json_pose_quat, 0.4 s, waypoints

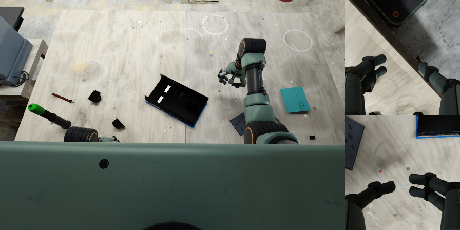R 542 -264 135, 2 2 -100, 49 87 3, 20, tips 0 -19 129, 12 18 130, -12 18 130. L 219 278 97, -1 0 -100, -71 70 1, 55, tips 0 37 146, 12 -36 146, -12 -36 146. Base. Camera 108 1 830, 36 0 -93, 1 -100 0
{"right": {"position": [0.542, -0.264, 0.135], "rotation": [0.007, 0.252, 0.968, 0.014], "gripper": 0.020, "thumb": [0.000, -0.019, 0.129], "index": [0.012, 0.018, 0.130], "middle": [-0.012, 0.018, 0.130]}, "left": {"position": [0.219, 0.278, 0.097], "rotation": [0.003, 0.387, -0.922, -0.004], "gripper": 0.055, "thumb": [0.000, 0.037, 0.146], "index": [0.012, -0.036, 0.146], "middle": [-0.012, -0.036, 0.146]}, "base": [0.000, 0.000, 0.000]}

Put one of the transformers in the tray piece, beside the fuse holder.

{"right": {"thumb": [0.000, -0.020, 0.129]}, "left": {"position": [0.368, 0.281, 0.088], "rotation": [0.004, 0.383, -0.924, -0.004], "gripper": 0.056, "index": [0.012, -0.036, 0.147], "middle": [-0.012, -0.036, 0.147]}}
